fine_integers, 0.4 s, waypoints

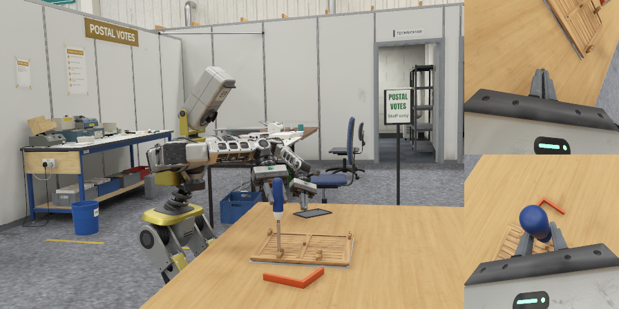R 591 -277 206, 55 -47 -69, -65 -76 0, 33. L 442 211 65, 34 -64 -69, -61 -71 36, 2. Base. Camera 1326 -1593 529, -56 82 -12, 83 56 -4
59082,-27654,20582,24992,-9213,10644,3274,44170,21063,6511,23588,-6892,7383,243,0,0,0

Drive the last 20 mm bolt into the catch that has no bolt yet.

59066,-27635,20806,24972,-9228,10692,2354,45486,16417,7335,20612,-8814,9029,499,-2,0,0
